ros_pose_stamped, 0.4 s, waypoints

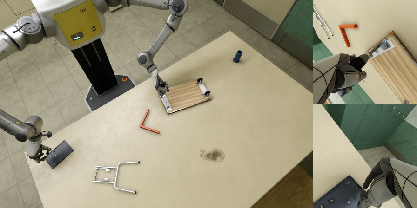R 522 -545 815, 5 7 -100, 50 -87 -4, 0, tips 18 40 122, 19 62 124, 7 47 80, -11 43 71. L 605 274 893, 67 67 -33, -49 72 49, 0, tips 25 -82 121, 25 -83 100, 6 -53 87, -12 -41 78. Base. Camera 1122 -135 1894, -41 23 -88, 57 82 -5
right_pose: {position: {x: 0.5222, y: -0.5447, z: 0.8147}, orientation: {x: -0.965, y: -0.257, z: -0.035, w: 0.029}}
right_gripper: {position: 0.0000}
right_thumb: {thumb_x: 0.0179, thumb_y: 0.0398, thumb_z: 0.1220}
right_index: {index_x: 0.0192, index_y: 0.0617, index_z: 0.1235}
right_middle: {middle_x: 0.0068, middle_y: 0.0471, middle_z: 0.0798}
right_ring: {ring_x: -0.0110, ring_y: 0.0434, ring_z: 0.0709}
left_pose: {position: {x: 0.6054, y: 0.2736, z: 0.8931}, orientation: {x: -0.098, y: 0.808, z: 0.359, w: 0.457}}
left_gripper: {position: 0.0000}
left_thumb: {thumb_x: 0.0248, thumb_y: -0.0815, thumb_z: 0.1209}
left_index: {index_x: 0.0247, index_y: -0.0829, index_z: 0.1001}
left_middle: {middle_x: 0.0056, middle_y: -0.0531, middle_z: 0.0872}
left_ring: {ring_x: -0.0119, ring_y: -0.0412, ring_z: 0.0785}
base: {forward: 0.0000, left: 0.0000, turn_left: 0.000}

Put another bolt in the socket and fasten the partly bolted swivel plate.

right_pose: {position: {x: 0.5225, y: -0.5446, z: 0.8148}, orientation: {x: -0.965, y: -0.257, z: -0.035, w: 0.029}}
right_thumb: {thumb_x: 0.0177, thumb_y: 0.0398, thumb_z: 0.1220}
right_index: {index_x: 0.0187, index_y: 0.0618, index_z: 0.1232}
right_middle: {middle_x: 0.0068, middle_y: 0.0471, middle_z: 0.0795}
right_ring: {ring_x: -0.0110, ring_y: 0.0437, ring_z: 0.0706}
left_pose: {position: {x: 0.6054, y: 0.2749, z: 0.8940}, orientation: {x: -0.097, y: 0.808, z: 0.363, w: 0.454}}
left_thumb: {thumb_x: 0.0286, thumb_y: -0.0954, thumb_z: 0.1097}
left_index: {index_x: 0.0246, index_y: -0.0770, index_z: 0.0983}
left_middle: {middle_x: 0.0056, middle_y: -0.0522, middle_z: 0.0833}
left_ring: {ring_x: -0.0128, ring_y: -0.0418, ring_z: 0.0730}
base: {forward: 0.0000, left: -0.0002, turn_left: 0.000}
